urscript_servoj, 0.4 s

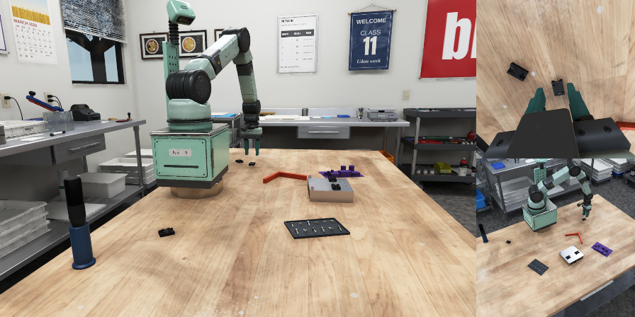R joints -71 54 3 102 -7 24 -6, 136 434 61, 0 0 -100, 100 -8 0, 43. Camera 391 -1065 372, -21 95 -22, 98 21 -2
servoj([-1.2413, 0.9427, 0.0582, 1.7827, -0.1136, 0.4206, -0.1134])
rq_move(139)

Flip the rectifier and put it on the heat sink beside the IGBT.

servoj([-1.2354, 0.9905, 0.1183, 1.6871, -0.2863, 0.6146, -0.1939])
rq_move(97)
